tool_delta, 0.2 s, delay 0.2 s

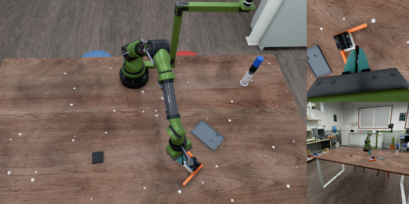R 140 910 254, 19 96 -19, -82 5 -57, 9. Camera 1013, 2 86 51, 100 -2 0

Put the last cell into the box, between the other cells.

R531454505499506485499
